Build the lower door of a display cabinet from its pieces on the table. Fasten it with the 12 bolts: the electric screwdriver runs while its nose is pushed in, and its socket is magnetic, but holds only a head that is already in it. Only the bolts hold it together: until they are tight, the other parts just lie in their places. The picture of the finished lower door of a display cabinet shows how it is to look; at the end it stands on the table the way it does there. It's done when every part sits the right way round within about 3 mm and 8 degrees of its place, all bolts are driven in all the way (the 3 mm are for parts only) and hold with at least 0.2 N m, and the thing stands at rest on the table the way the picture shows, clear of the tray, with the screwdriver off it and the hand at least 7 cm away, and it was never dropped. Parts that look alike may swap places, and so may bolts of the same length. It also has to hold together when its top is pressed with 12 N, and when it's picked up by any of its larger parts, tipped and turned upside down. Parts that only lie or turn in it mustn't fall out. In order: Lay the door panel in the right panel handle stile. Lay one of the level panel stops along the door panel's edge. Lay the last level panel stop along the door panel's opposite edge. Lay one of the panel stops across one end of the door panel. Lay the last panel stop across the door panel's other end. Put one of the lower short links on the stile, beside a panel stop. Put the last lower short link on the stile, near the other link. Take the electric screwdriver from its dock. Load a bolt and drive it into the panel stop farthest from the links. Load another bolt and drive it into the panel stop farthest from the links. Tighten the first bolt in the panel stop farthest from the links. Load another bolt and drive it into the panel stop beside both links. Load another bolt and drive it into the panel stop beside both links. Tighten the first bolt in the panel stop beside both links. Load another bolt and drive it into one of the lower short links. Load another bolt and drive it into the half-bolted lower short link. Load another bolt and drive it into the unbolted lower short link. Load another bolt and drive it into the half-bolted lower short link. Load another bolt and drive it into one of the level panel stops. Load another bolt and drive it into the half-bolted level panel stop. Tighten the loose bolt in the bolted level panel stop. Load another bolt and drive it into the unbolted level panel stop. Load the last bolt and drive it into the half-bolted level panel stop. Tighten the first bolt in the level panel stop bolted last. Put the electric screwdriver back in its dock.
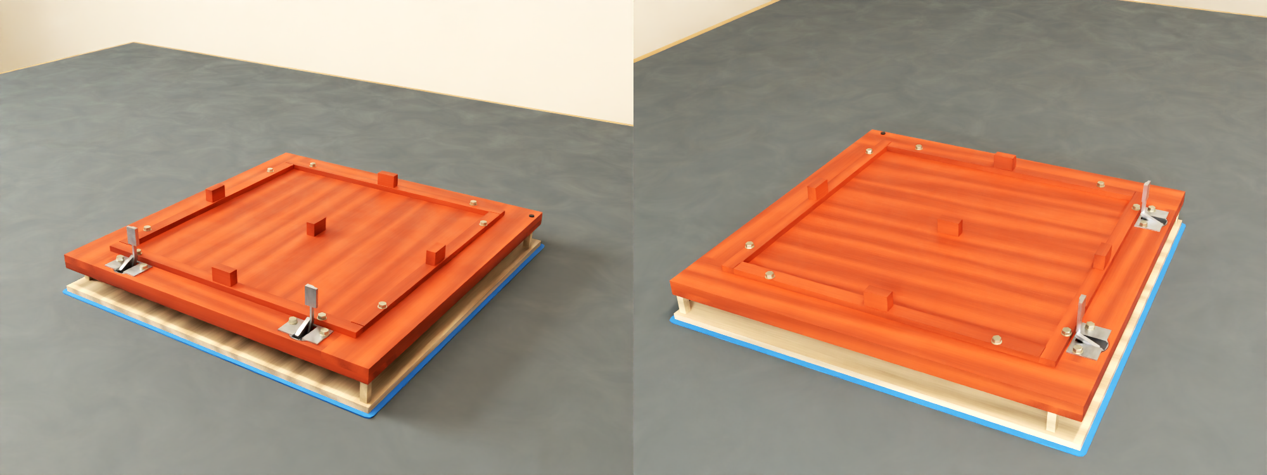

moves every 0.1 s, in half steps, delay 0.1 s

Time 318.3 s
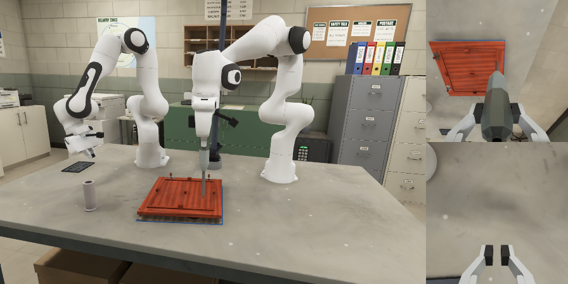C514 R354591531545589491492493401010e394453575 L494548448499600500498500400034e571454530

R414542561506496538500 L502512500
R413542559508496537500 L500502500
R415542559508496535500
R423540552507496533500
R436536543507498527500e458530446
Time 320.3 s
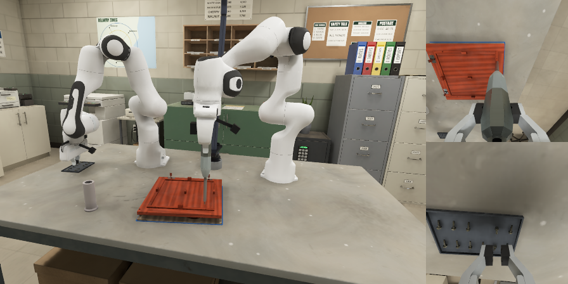C514 R321608554500600500500500400010e378462558 L494552447499600500498500400034e570455528

hold
hold
hold
hold
hold
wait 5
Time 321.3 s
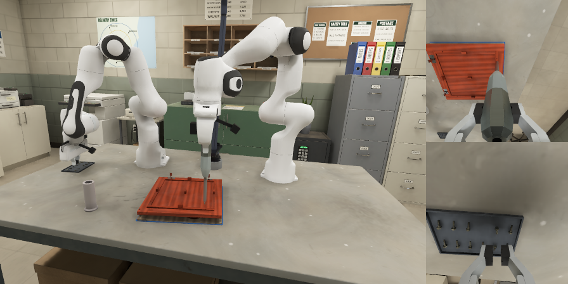C514 R321608554500600500500500400010e378462558 L494552447499600500498500400034e570455528

hold
hold
hold
hold
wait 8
L500500500
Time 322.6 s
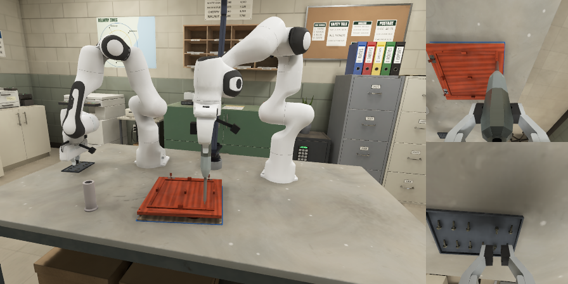C514 R321608554500600500500500400010e378462558 L494552447499600500498500400034e570455528

L502504500
L504510500
L506514499
L504516502
L502514502
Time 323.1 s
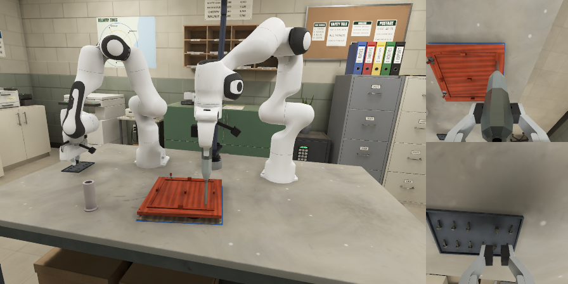C514 R321608554500600500500500400010e378462558 L495555447499600500498500400034e570455528

L502510500
L500508500
L500506500
hold
L500500500
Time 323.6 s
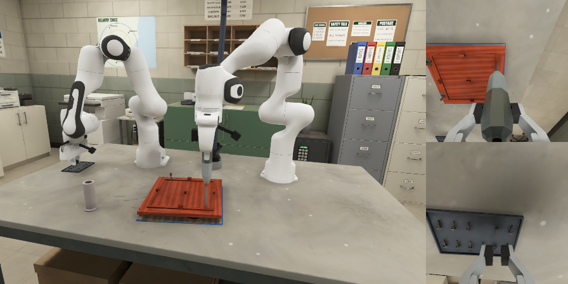C514 R321608554500600500500500400010e378462558 L496557448499600500498500400034e570456526

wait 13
L500500500
L500502500
L502504500
L502504500
L500508502
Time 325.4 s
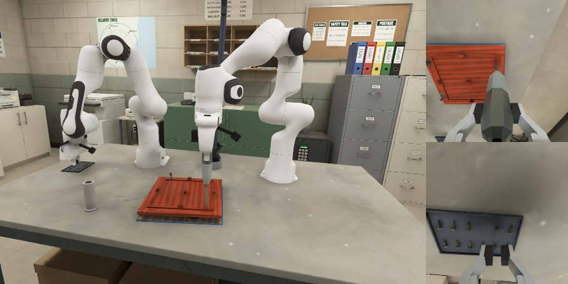C514 R321608554500600500500500400010e378462558 L496558448499600500498500400034e570456526

L500510502
L500510502
L500508500
L500508500
hold
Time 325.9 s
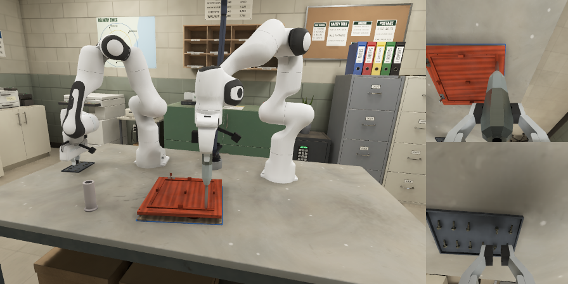C514 R321608554500600500500500400010e378462558 L496559448500600500498500400034e569456526

hold
hold
hold
hold
hold
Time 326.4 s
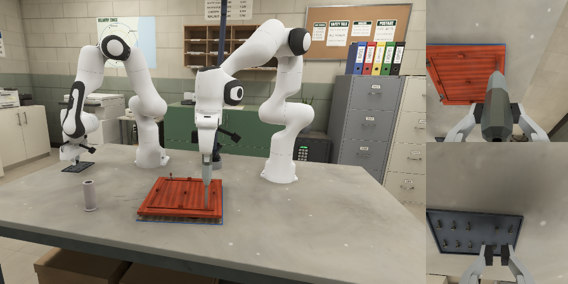C514 R321608554500600500500500400010e378462558 L496559448500600500498500400034e569456526

hold
hold
hold
hold
hold
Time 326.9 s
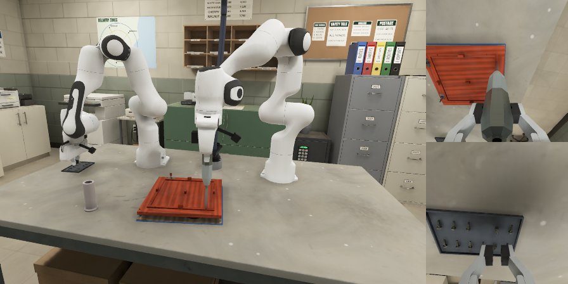C514 R321608554500600500500500400010e378462558 L496559448500600500498500400034e569456526

hold
hold
hold
hold
hold
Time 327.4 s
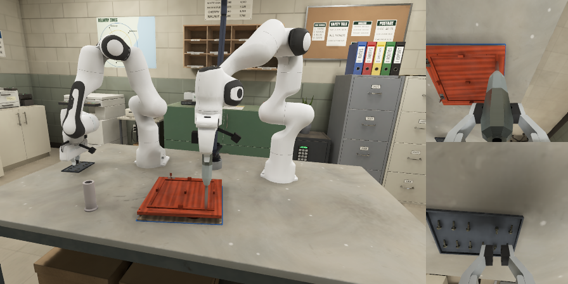C514 R321608554500600500500500400010e378462558 L496559448500600500498500400034e569456526

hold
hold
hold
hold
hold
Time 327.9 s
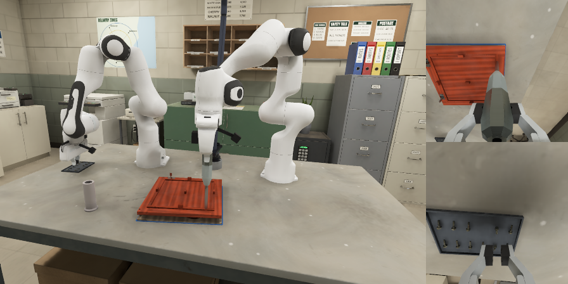C514 R321608554500600500500500400010e378462558 L496559448500600500498500400034e569456526

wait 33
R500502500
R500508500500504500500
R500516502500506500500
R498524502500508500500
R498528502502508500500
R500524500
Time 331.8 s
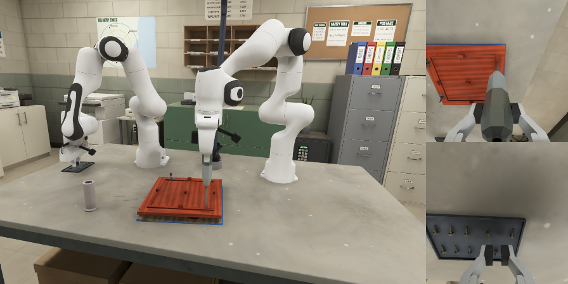C514 R320611554500600500496500400010e375464556 L496559448499600500498500400034e569456526

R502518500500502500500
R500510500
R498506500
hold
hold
